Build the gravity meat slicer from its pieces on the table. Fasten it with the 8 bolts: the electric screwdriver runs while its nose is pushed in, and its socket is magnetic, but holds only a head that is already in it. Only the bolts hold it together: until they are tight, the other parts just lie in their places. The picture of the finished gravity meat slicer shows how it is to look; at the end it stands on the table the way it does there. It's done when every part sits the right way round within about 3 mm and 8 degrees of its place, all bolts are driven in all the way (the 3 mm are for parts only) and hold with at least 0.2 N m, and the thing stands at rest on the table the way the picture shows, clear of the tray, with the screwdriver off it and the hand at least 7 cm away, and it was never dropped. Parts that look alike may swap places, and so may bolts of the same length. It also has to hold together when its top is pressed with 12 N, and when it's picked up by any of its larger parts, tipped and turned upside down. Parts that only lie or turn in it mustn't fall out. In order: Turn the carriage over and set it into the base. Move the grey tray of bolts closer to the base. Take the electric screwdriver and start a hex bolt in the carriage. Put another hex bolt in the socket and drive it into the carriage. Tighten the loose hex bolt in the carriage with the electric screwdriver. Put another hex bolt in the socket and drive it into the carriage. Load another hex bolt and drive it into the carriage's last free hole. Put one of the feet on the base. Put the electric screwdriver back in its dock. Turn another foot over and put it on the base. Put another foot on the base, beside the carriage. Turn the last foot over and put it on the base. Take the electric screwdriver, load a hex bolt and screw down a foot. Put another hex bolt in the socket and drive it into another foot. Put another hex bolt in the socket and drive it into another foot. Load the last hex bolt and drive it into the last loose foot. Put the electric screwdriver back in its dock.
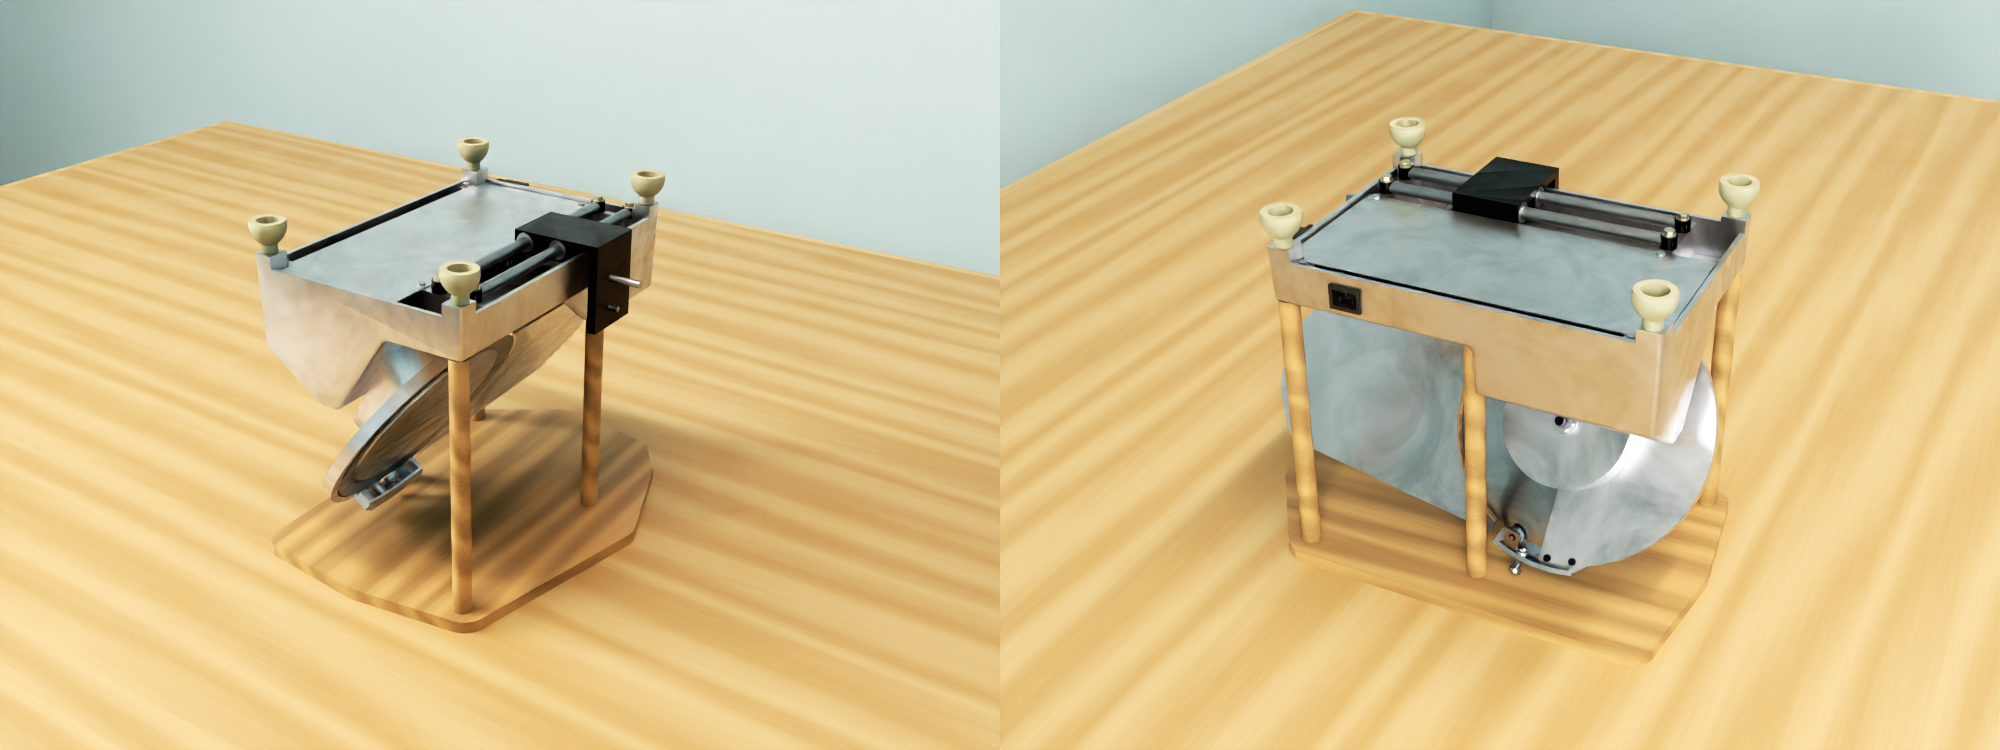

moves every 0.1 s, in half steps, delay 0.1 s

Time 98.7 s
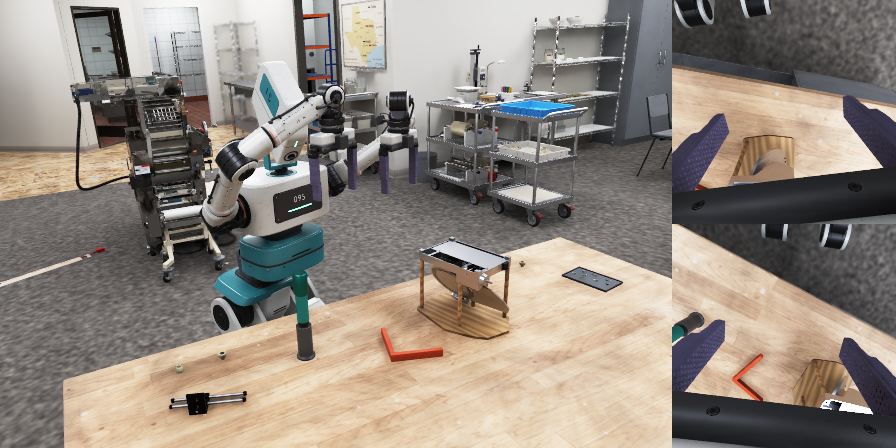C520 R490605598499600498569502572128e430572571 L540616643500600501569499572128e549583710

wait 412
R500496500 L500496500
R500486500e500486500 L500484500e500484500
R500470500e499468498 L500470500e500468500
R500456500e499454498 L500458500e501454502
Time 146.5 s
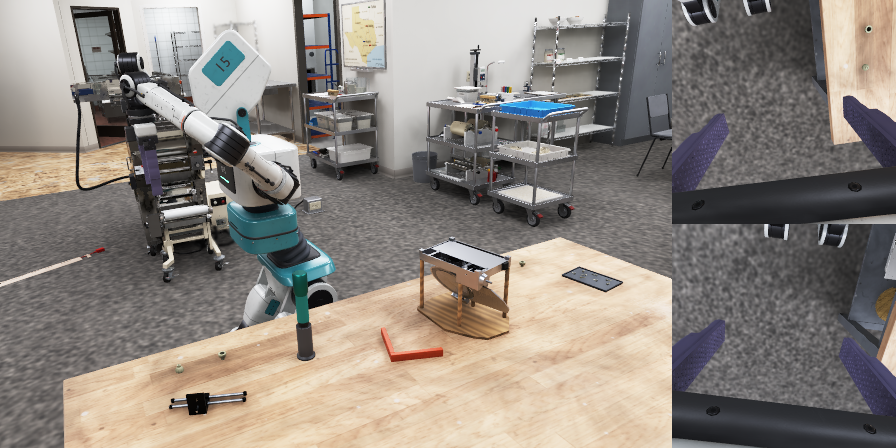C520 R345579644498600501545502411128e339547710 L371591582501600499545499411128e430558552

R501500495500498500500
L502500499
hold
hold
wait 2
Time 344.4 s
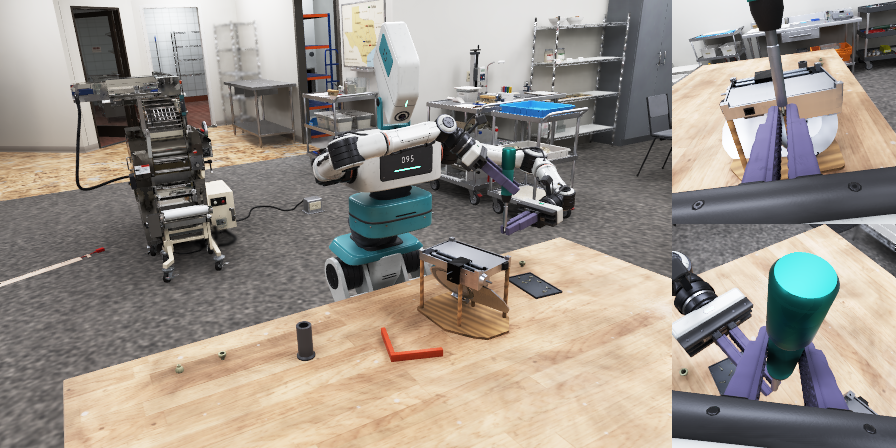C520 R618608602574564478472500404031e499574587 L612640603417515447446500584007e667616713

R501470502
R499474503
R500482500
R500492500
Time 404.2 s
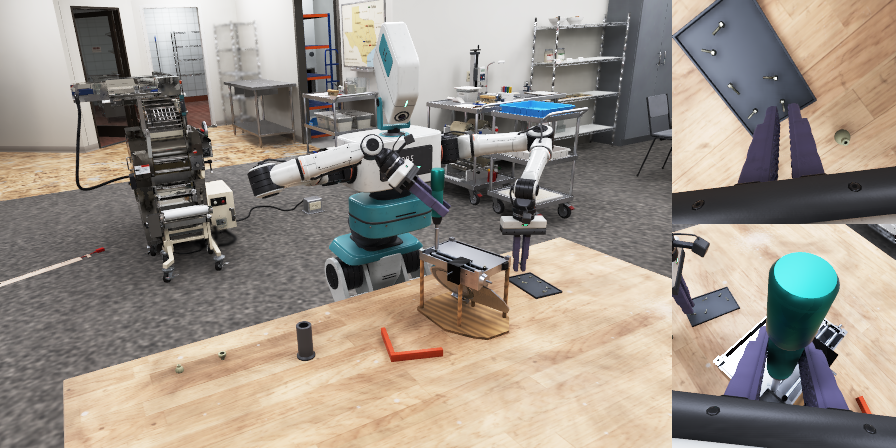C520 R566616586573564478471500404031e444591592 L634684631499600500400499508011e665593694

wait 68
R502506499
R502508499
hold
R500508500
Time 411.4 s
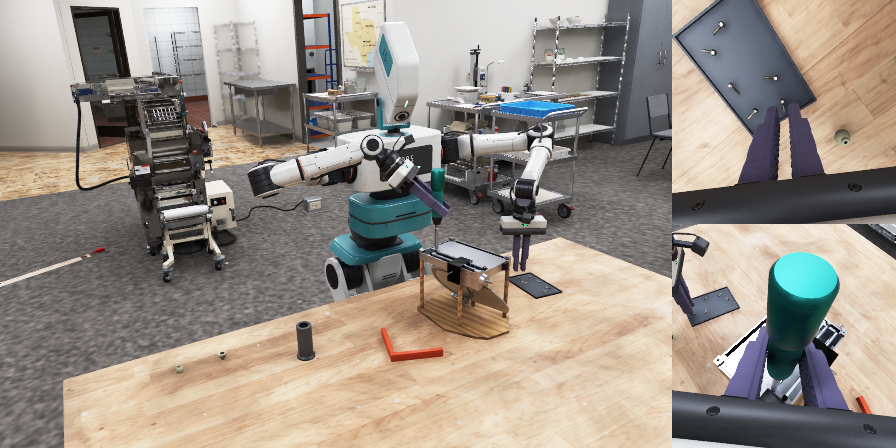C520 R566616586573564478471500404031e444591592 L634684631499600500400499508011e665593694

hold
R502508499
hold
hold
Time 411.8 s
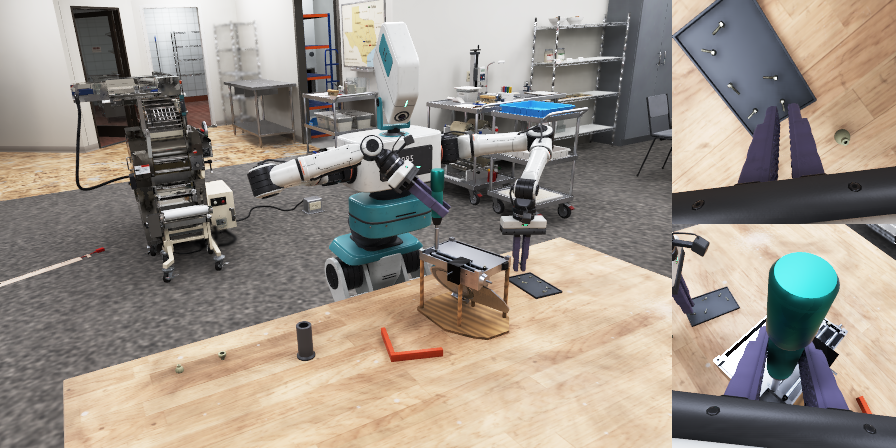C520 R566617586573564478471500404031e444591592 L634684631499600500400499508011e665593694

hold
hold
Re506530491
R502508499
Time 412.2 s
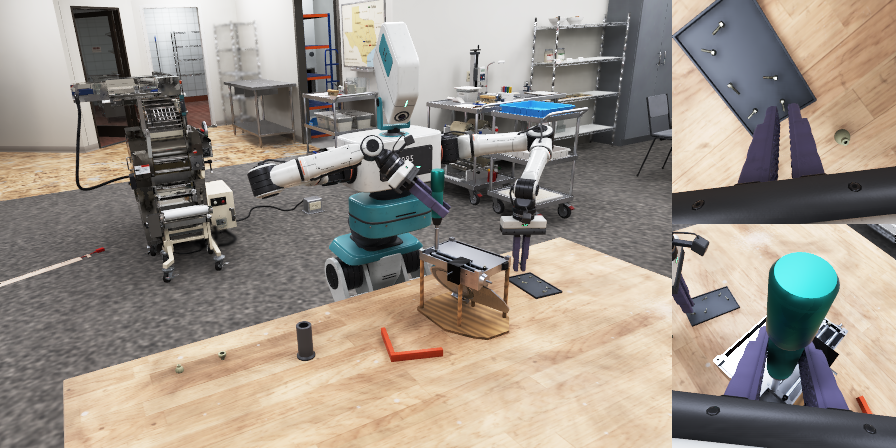C520 R566617586573564478471500404031e444591592 L634684631499600500400499508011e665593694

L500506496
L499512491
R502508499 L501518486
L500520484
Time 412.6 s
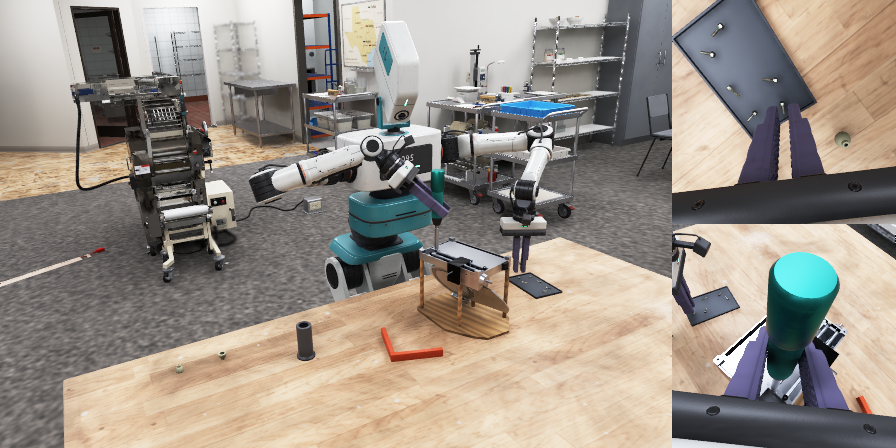C520 R566617586573564478471500404031e445595591 L633685630499600500400499508011e665593693

R502510499 L498520489
L500516496
L499512498
L500510500
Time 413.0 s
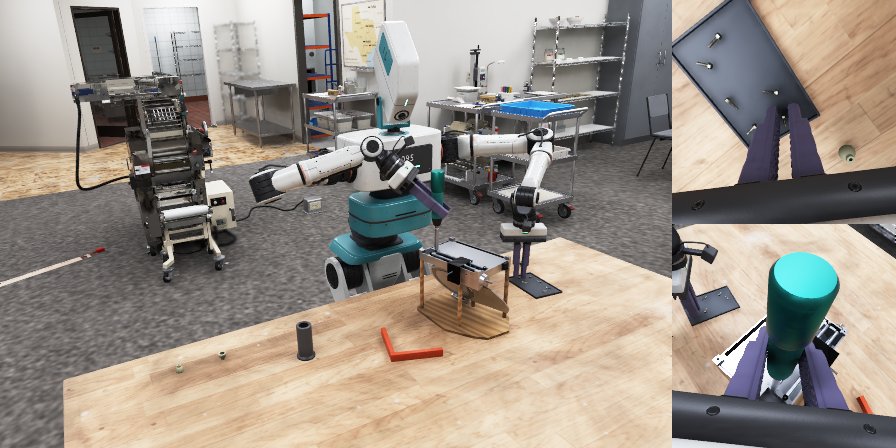C520 R566617586573564478471500404031e445595591 L633689628499600500400499508011e664595690

hold
R502510499 L502502499
L502502499500500500489
hold
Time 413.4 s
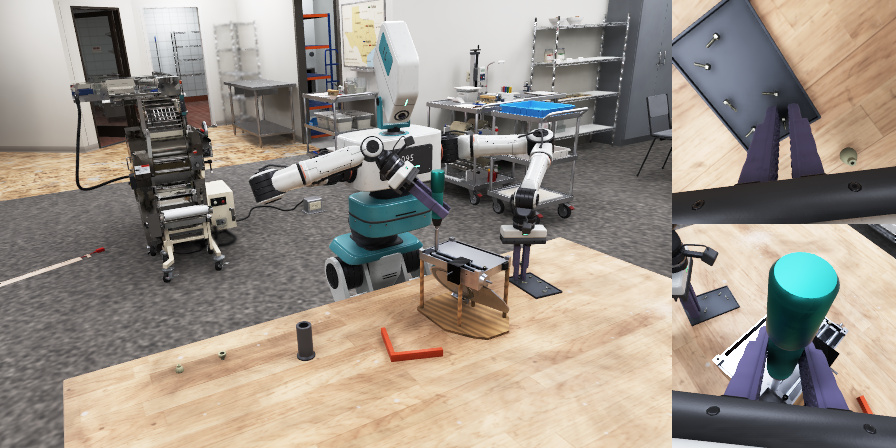C520 R566617586573564478471500404031e445595591 L633691628499600500400499508011e664596690

L500500500
hold
R502510499
hold
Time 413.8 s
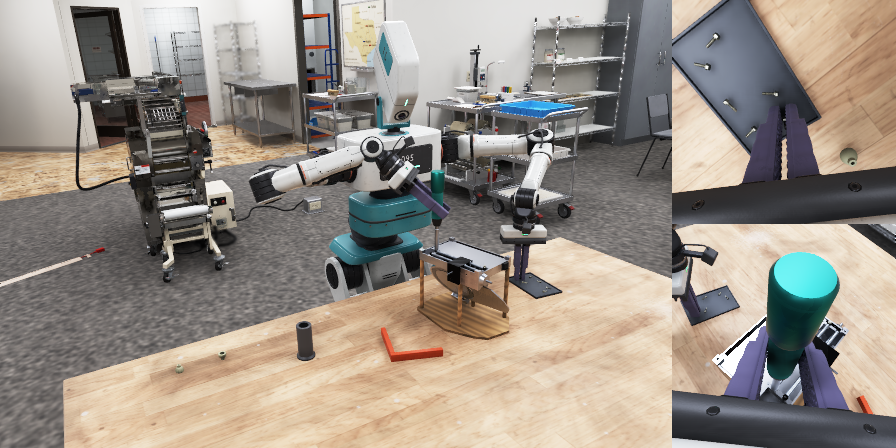C520 R566618586573564478471500404031e445595591 L633691628499600500400499508006e664596690

hold
hold
hold
R502510499
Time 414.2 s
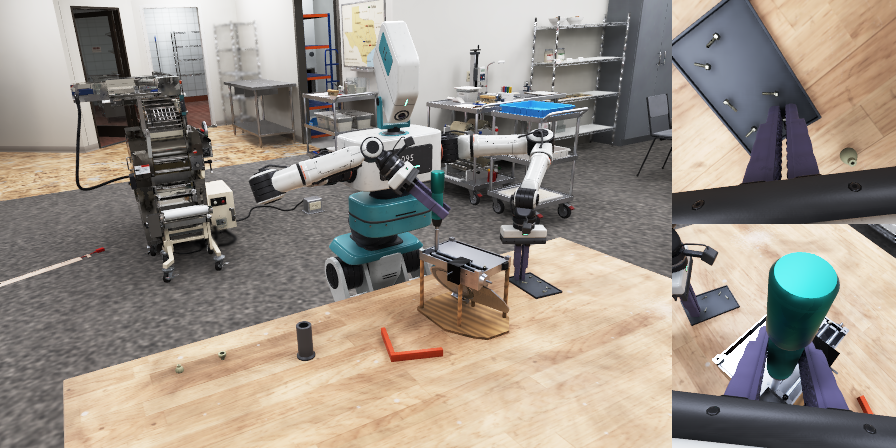C520 R566618586573564478471500404031e445595591 L633691628499600500400499508006e664596690

hold
hold
hold
hold
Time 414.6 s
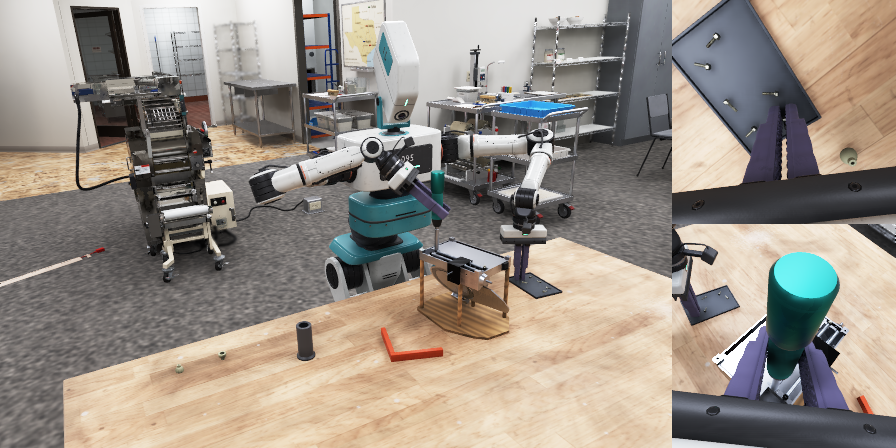C520 R566618586573564478471500404031e445595591 L633691628499600500400499508006e664596690

hold
R502510499
hold
hold
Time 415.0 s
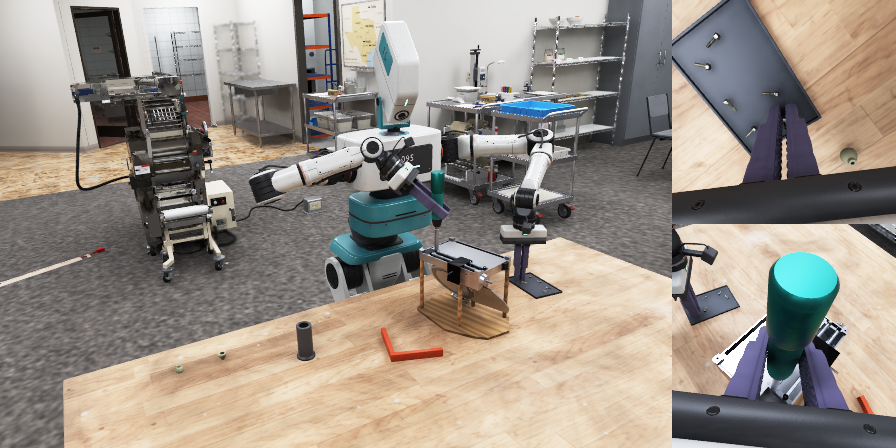C520 R566618586573564478471500404031e445595591 L633691628499600500400499508006e664596690

hold
hold
R502510499 L502498499
R501510497 L502492499500504500500
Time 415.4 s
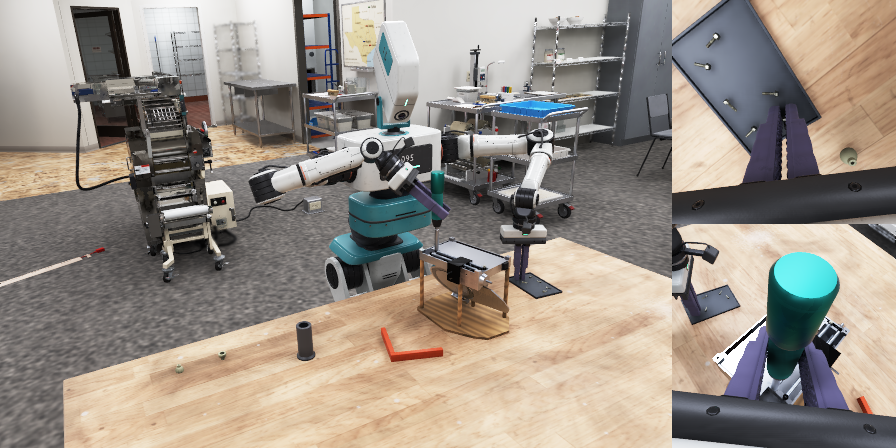C520 R566618586574564479472500404031e445595591 L633691628499600500400499508006e664596690

L502488499500522500500
L499488498500546500500
L498492497500568500500
L498498497500586500500
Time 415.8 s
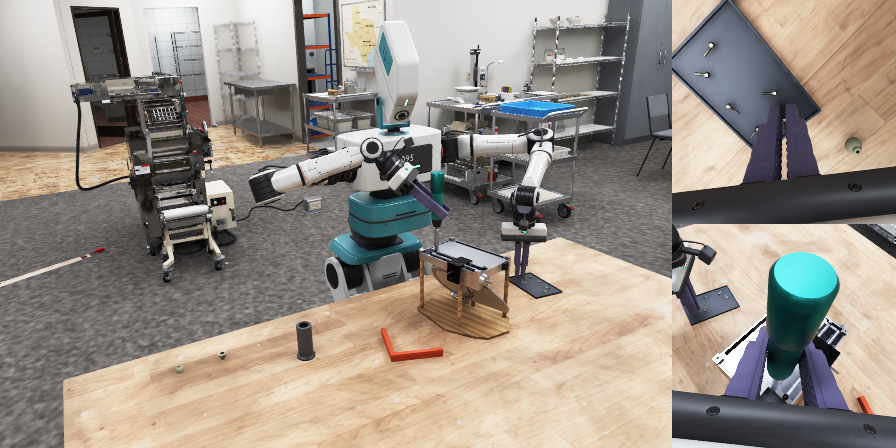C520 R566618586573564478471500404031e445595591 L634688628499600500403499525006e664595690

L497502499500592500500
L497504499500588500500e497498495
Re498502501 L499508498500568500500
L499510498502542499500
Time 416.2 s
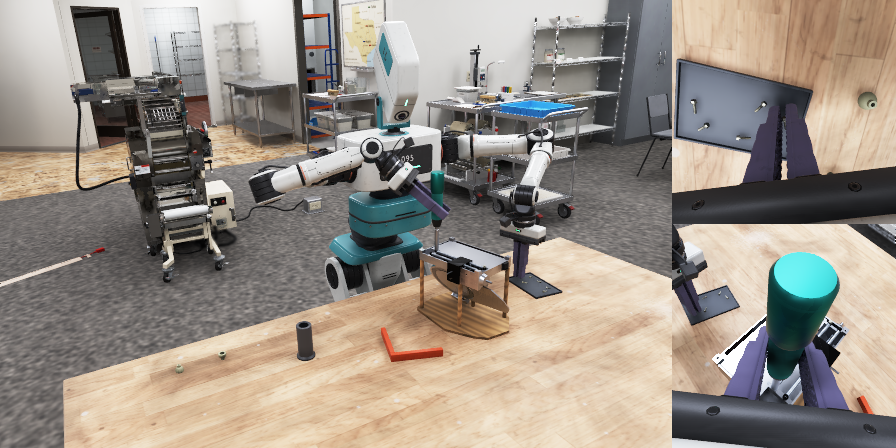C520 R566618586573564478471500404031e445596591 L633688627499600500433499574006e664595690

R502510499 L499512498500520500500
L499512498500508500514
L500508500500502500505
hold
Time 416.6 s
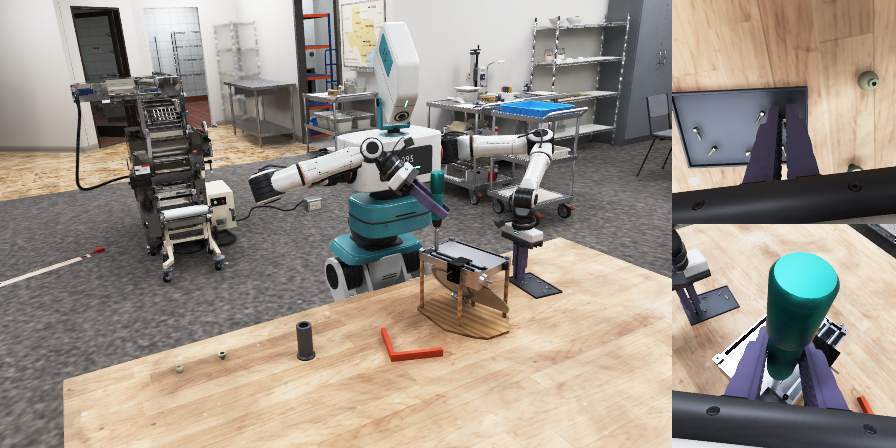C520 R566618586573564478471500404031e445595591 L633691627500600501457499590006e664595689

hold
L502500499
hold
hold
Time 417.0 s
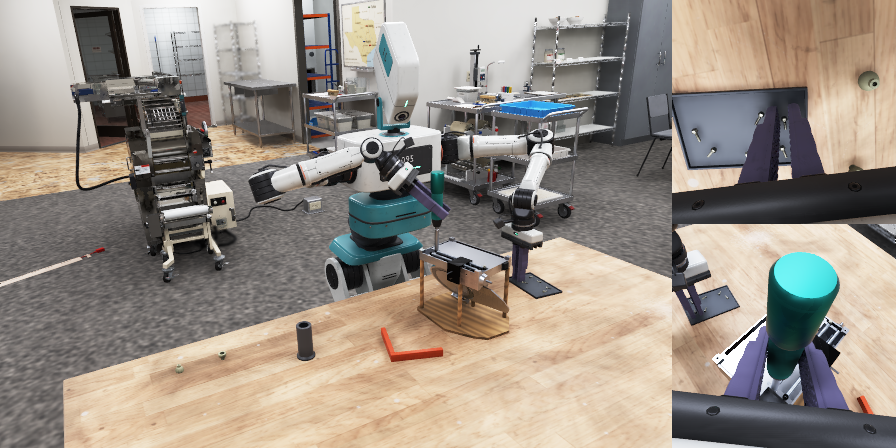C520 R566618586573564478471500404031e445595591 L633691627500600501457499590011e664596689

hold
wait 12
L505502501
L510500505
L517500508
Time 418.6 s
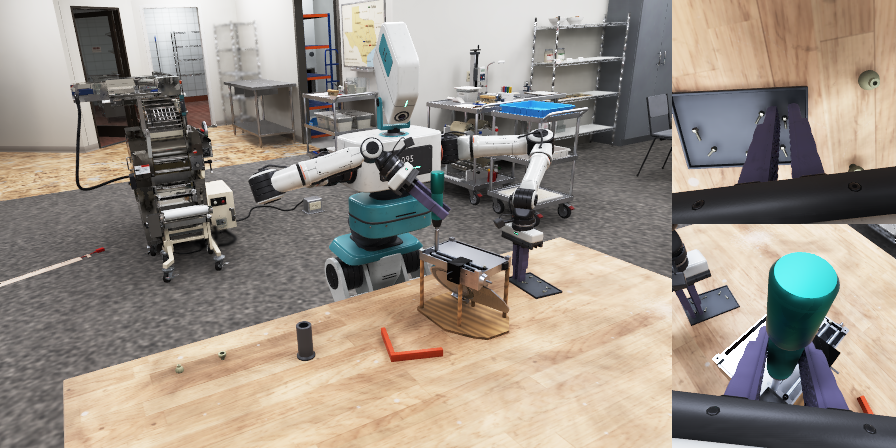C520 R566618586573564478471500404031e445595591 L633691627500600501457499590011e664596689

L520500509500500500503
L516504507
L508506502
hold
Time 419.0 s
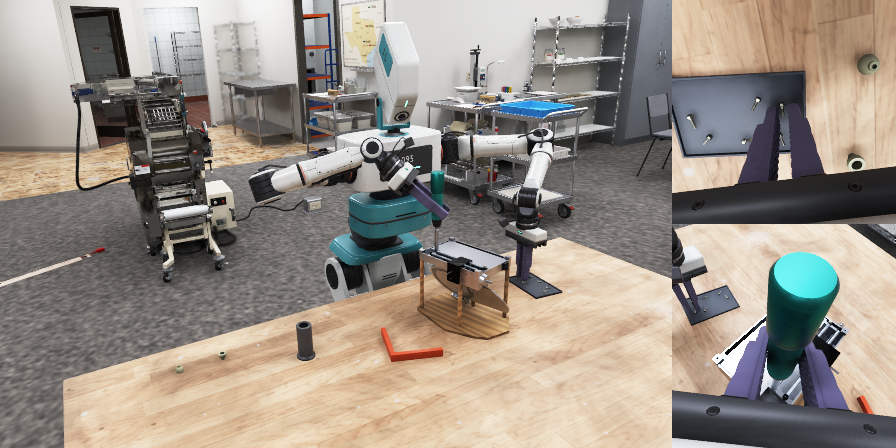C520 R566618586573564478471500404031e445595591 L637691629500600501457499590011e665596692

L500502500500500500495
L500502500500500500486
hold
hold
hold
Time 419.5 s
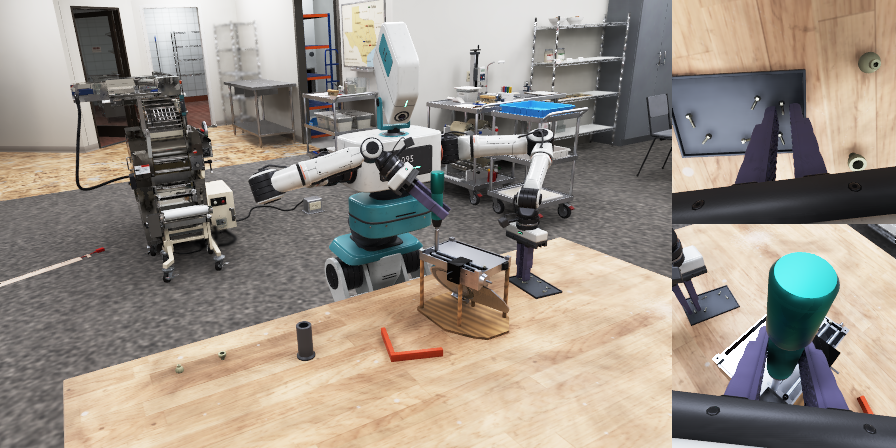C520 R566618586573564478471500404031e445595591 L637691629500600500457499590014e665596693

hold
hold
hold
hold
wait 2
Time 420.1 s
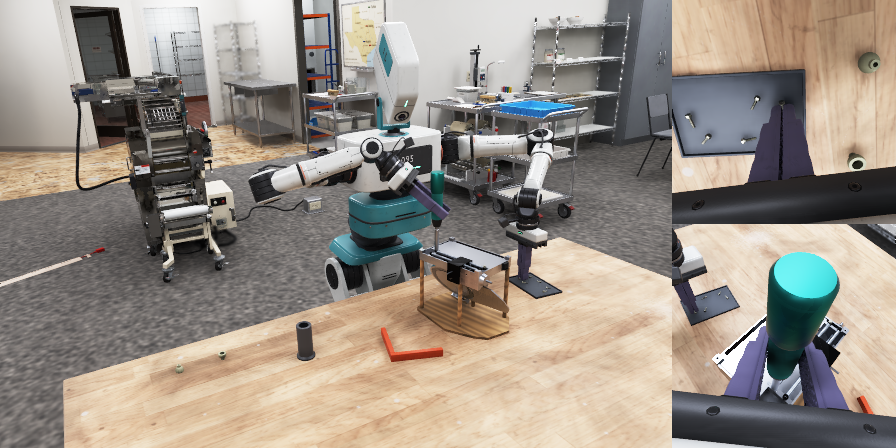C520 R566618586573564478471500404031e445595591 L637691629500600501457499590001e665596693

hold
hold
L502502499500500500514
L502502499500500500510
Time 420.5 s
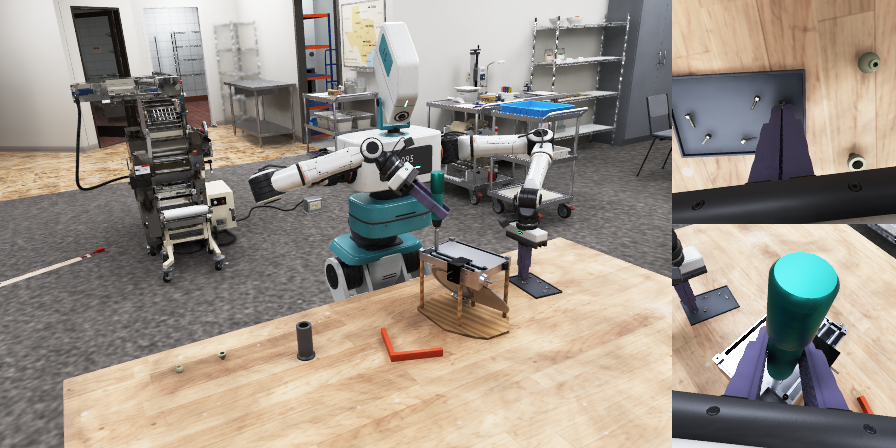C520 R566618586573564478471500404031e445595591 L637691629499600501457499590001e665596693

hold
hold
hold
L500496500
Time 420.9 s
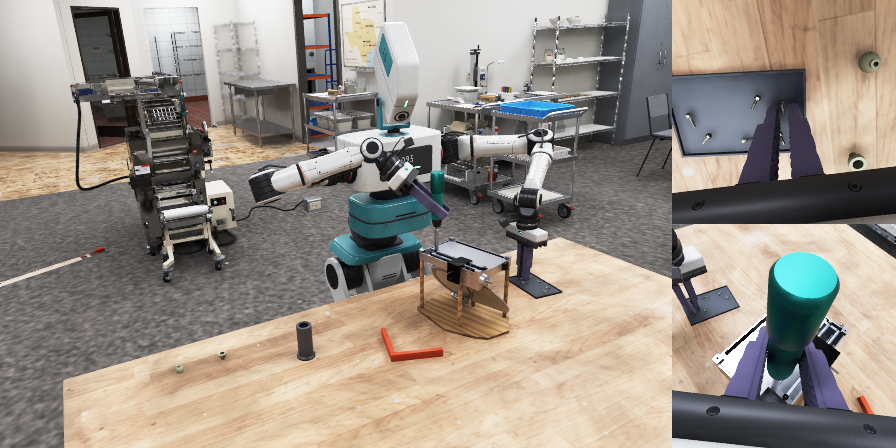C520 R566618586573564478471500404031e445595591 L637691629500600500457499590010e665596693

L503490501
L502480499
L501474497
L499478498
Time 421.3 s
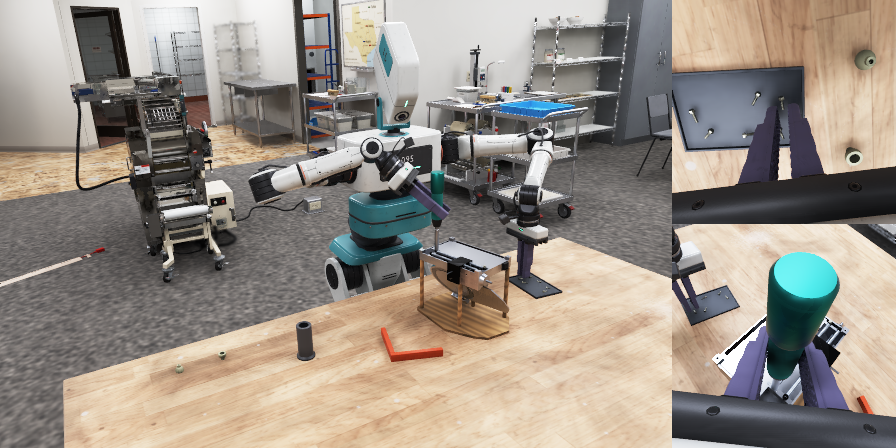C520 R566618586573564478471500404031e445595591 L637689629500600500457499590010e665595694

L500484500
hold
hold
hold
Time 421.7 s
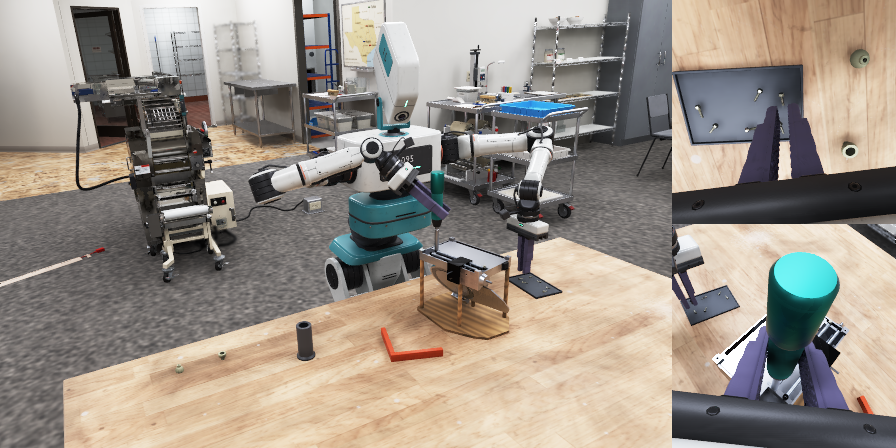C520 R566618586573564478471500404031e445595591 L637685629500600500457499590010e665594695

hold
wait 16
L499506498
L499512498501498502503
L499518498
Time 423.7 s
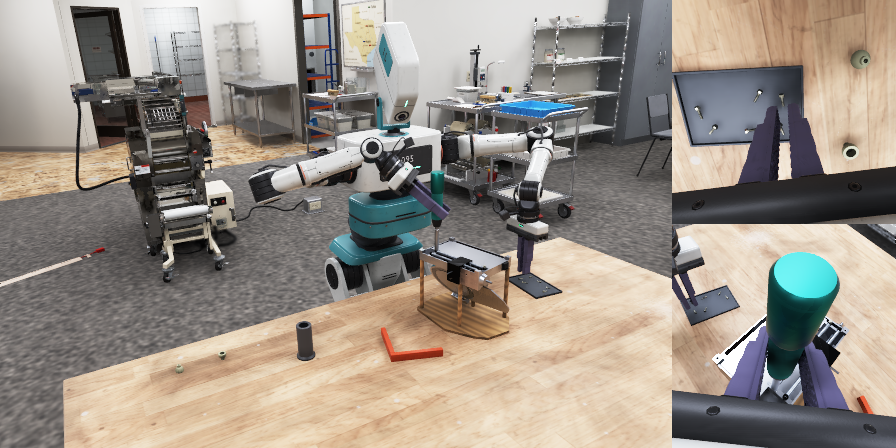C520 R566618586573564478471500404031e445595591 L637686629500600500457499590010e665594694

L499520498
L499520498502500499495
L499516498
L502512499
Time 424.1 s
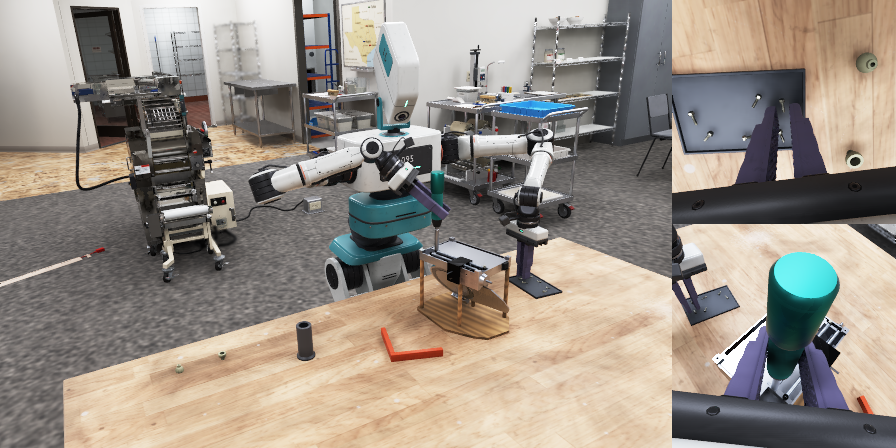C520 R566618586573564478471500404031e445595591 L637690629499600501456498590013e665596693

L502508499498500501504
L500506500
hold
L500502500
